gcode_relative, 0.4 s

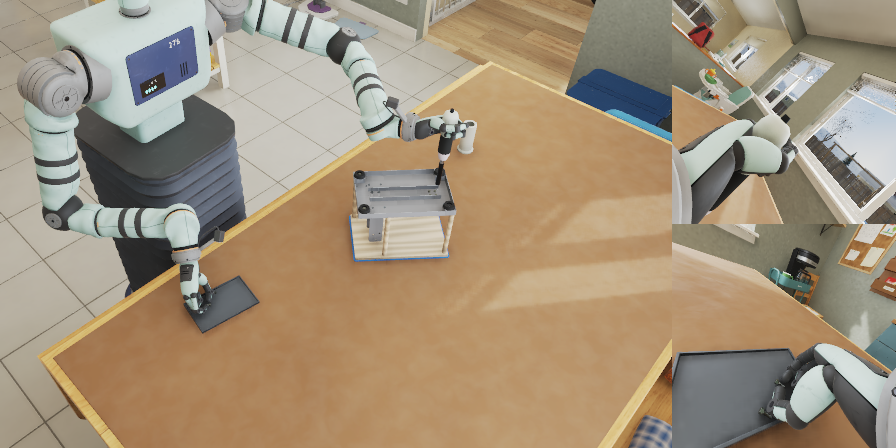R 411 -227 760, 35 15 -93, 48 -88 3, 2, tips 16 29 90, 15 51 91, 5 36 62. L 726 277 1112, 94 -33 11, -33 -94 -4, 0, tips 30 -55 86, 16 -30 60, 4 -29 59. Base. Camera 1162 -674 1892, -44 54 -72, 77 64 1

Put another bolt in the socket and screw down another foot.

T1 G91 G1 X0.2 Y1.0 Z-0.1 A0.0 B0.0 C0.0 S0.6
T1 M100 (thumb) 0.0 2.7 -1.6
T1 M100 (index) 0.5 -2.9 -2.1
T1 M100 (middle) 0.1 -0.2 -2.5
T2 G91 G1 X0.3 Y0.2 Z-0.3
